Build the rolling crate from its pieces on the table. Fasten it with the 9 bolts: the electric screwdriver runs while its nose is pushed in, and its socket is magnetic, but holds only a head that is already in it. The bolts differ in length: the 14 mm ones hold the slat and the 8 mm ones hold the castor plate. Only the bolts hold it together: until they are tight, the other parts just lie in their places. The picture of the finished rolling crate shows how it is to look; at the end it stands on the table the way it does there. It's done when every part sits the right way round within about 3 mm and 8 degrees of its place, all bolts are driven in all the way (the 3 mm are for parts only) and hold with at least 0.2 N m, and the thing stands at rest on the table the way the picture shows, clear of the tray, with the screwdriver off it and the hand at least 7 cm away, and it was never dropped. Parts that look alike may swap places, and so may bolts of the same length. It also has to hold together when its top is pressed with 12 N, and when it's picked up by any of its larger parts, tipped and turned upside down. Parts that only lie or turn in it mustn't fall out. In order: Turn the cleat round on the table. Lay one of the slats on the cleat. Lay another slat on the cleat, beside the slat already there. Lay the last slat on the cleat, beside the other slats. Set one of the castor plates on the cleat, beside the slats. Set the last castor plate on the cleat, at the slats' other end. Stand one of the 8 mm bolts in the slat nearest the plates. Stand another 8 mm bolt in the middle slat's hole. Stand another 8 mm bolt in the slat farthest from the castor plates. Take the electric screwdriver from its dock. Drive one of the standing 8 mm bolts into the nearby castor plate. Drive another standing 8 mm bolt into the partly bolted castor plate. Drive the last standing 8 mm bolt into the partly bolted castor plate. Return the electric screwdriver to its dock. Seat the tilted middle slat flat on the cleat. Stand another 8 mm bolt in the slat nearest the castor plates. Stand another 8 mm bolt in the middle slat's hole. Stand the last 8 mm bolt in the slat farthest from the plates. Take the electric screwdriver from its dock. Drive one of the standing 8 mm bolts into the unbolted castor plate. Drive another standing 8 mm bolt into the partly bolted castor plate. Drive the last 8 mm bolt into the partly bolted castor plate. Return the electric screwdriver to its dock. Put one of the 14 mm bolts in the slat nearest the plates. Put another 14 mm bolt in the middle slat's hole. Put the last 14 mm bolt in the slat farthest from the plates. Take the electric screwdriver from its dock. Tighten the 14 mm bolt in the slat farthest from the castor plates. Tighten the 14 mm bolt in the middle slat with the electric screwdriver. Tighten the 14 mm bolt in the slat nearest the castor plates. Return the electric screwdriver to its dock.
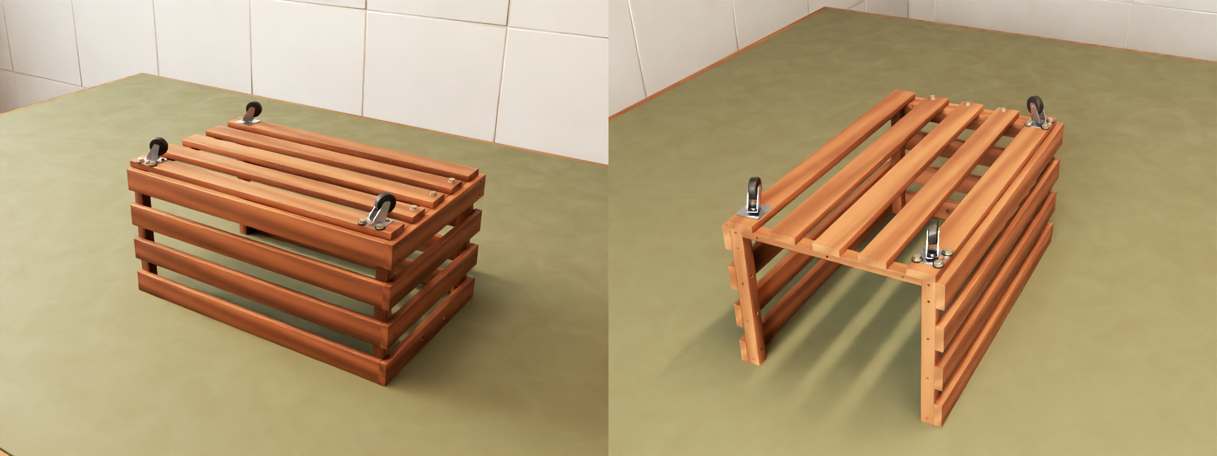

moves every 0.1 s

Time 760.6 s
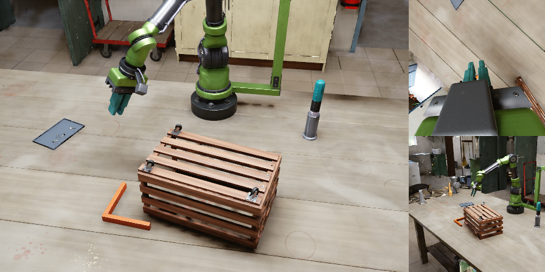C538 R430656480459591495573536558011e501572537

R458511525496511493500
R459512524497511492500
R459513524497511492500
R459514523497511493500
R459514522497511493500
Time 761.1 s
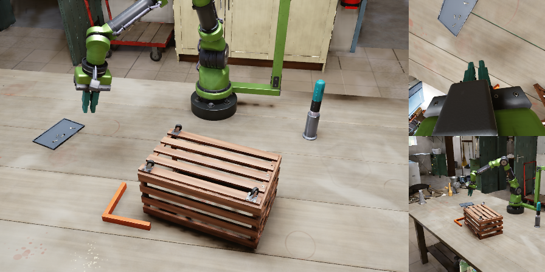C538 R407663493472596498589526538011e490577525

R460516522498512493500
R461519521498512493500
R462522522498512492500
R464523523499512492500
R465526522499512493500
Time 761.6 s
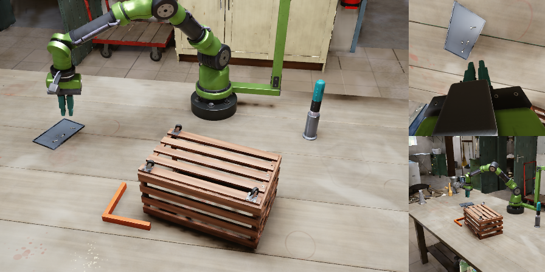C538 R385675505488599500598512515011e467590516

R466530519499513493500
R471533516500513493500
R478535512500511494500
R485532508500508496500
R491526506500505498500
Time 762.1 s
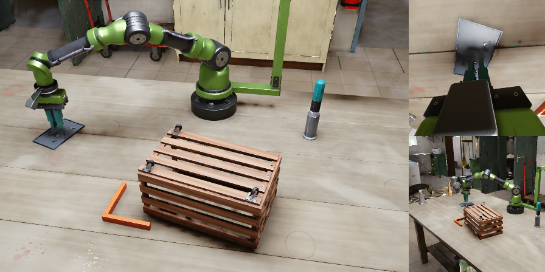C538 R373693512499600501600501495011e447609516

R495519503500502499500
R497512501
R498506501
hold
R500500500
hold
